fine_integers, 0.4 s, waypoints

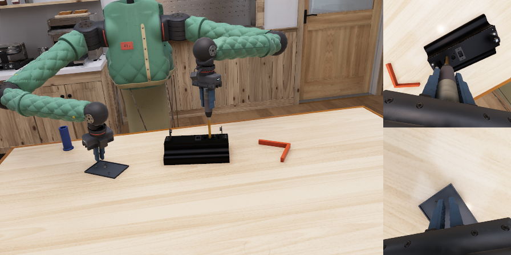R 723 -169 40, -21 -15 -97, -59 80 0, 10. L 744 281 221, 0 0 -100, -77 -64 0, 31. Base. Camera 1909 113 635, -92 8 -39, 12 99 -8
72257,-16909,4042,9040,-27445,1190,1000,74414,28073,22097,28401,-13407,49,3080,0,0,0

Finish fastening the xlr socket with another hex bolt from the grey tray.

72264,-16905,4111,9040,-27451,1191,1000,74384,28113,21867,28443,-13420,-16,2090,2,8,2
